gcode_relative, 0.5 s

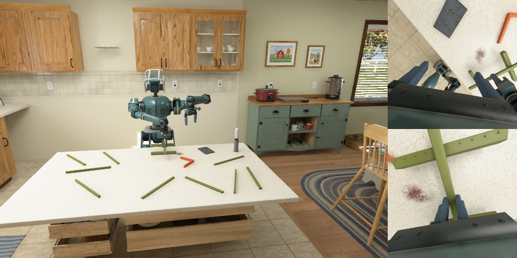R 534 69 836, 0 -1 -100, 2 -100 1, 17. L 428 309 1009, -1 0 -100, 66 -75 0, 110. Base. Camera 2493 57 1568, -95 13 -29, 13 99 0

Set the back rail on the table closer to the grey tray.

T1 G91 G1 X0.3 Y-1.7 Z-28.5 A0.0 B0.0 C0.0 S0.1
